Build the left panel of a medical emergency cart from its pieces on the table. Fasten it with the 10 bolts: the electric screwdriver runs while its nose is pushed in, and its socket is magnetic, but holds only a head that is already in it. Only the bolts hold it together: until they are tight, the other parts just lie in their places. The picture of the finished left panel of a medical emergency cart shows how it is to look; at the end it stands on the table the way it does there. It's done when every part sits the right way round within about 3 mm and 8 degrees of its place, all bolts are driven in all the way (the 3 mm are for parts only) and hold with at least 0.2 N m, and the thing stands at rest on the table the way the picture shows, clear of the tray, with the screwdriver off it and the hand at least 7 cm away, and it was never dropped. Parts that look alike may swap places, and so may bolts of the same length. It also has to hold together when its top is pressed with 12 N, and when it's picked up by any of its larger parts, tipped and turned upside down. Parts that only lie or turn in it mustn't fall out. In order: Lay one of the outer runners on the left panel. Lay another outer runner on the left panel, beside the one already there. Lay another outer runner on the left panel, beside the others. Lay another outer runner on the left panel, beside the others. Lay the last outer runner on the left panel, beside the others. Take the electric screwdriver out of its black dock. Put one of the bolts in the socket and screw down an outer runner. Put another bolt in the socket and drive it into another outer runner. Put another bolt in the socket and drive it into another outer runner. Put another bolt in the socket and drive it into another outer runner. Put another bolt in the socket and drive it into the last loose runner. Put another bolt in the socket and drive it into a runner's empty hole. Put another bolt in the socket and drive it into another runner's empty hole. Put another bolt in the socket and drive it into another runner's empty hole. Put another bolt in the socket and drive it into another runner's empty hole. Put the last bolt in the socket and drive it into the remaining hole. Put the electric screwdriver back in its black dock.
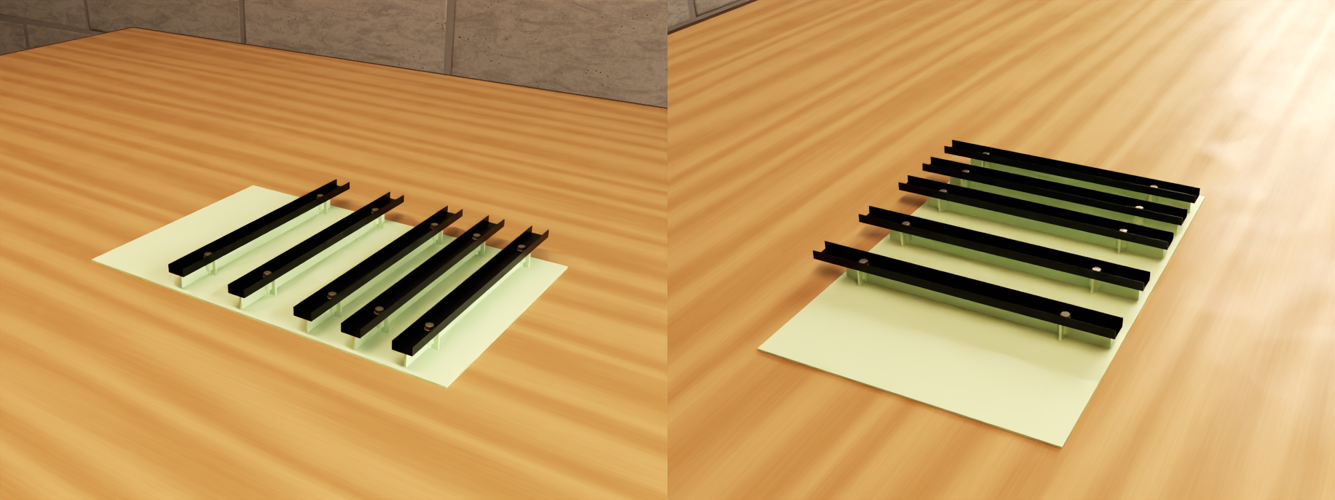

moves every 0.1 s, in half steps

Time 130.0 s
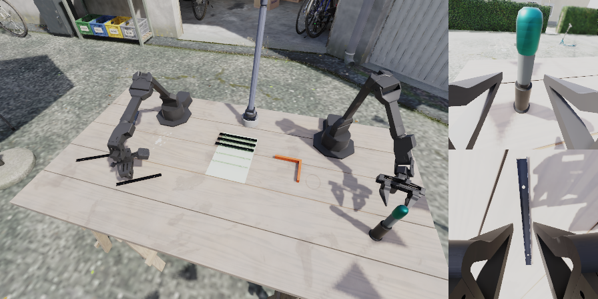C547 R383723415502600494476506597027 L647699358456527414411499546055

hold
R494480489
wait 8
R497482491
R497486492496498501500
R500492494
R498500494
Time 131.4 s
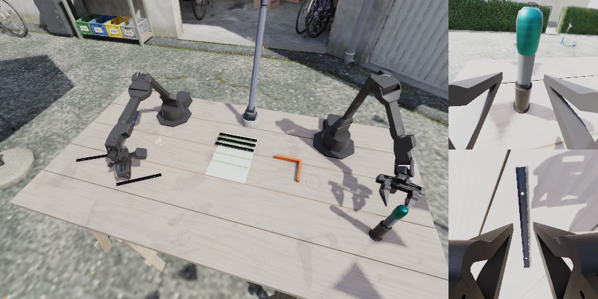C547 R381723415501600494476506597027 L647699358456527414411499546055

R498512494
R499526496
R499534498
R497534499
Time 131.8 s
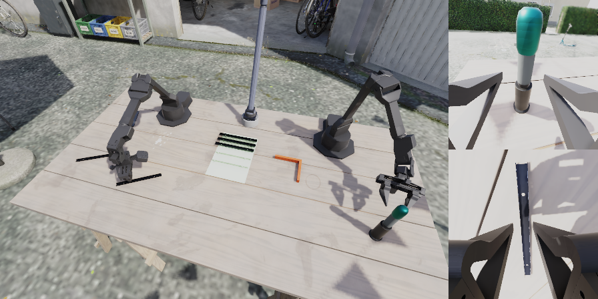C547 R381729414501600494475506597027 L647699358456527414411499546055

R497526499
R497518499
R497508499
hold
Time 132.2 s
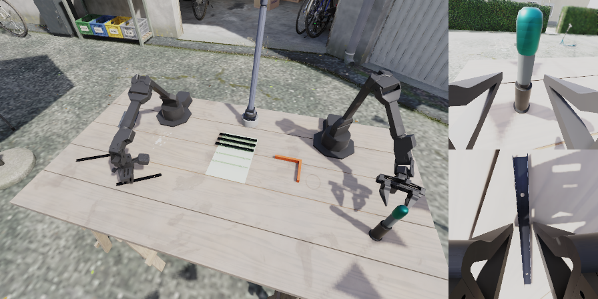C547 R381733415501600494475506597027 L647699358456527414411499546055

hold
hold
R497492497498498501496
hold
hold
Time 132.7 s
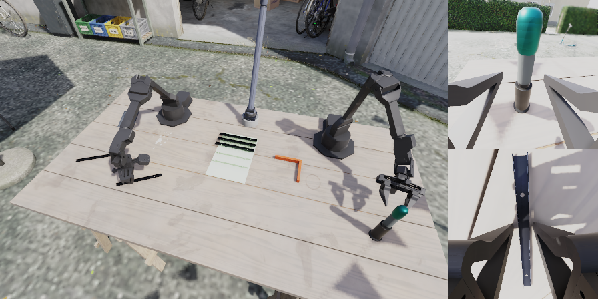C547 R381733415501600494475506597027 L647699358456527414411499546055

hold
hold
hold
R498488494498500501496
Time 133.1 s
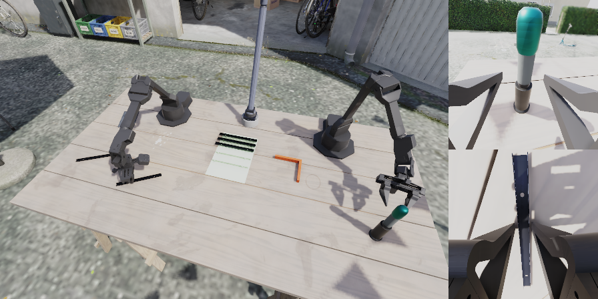C547 R381733415501600494475506597019 L647699358456527414411499546055

hold
R498486494496500501496
hold
R497486492496500501496
